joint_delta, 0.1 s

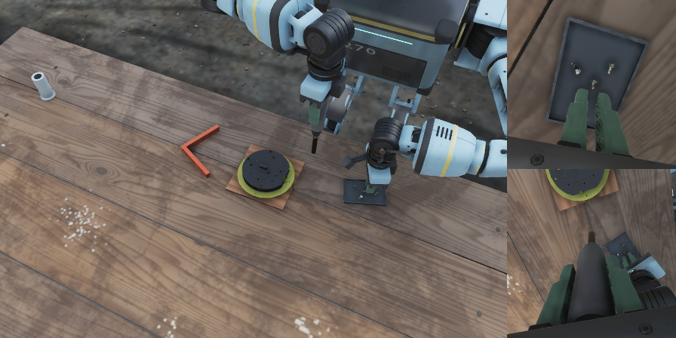R joints 147 17 -91 88 -65 98 166, 481 -40 325, 0 0 -100, -100 6 0, 31. L joints 108 34 -94 119 76 -86 20, 409 110 30, 0 0 -100, -92 -40 0, 9. Torso joints 363. Base. Camera 1141 148 1068, -51 -27 -82, -44 90 -3

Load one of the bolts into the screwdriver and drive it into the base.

R500500501498502501499469 L497498500497497501509501
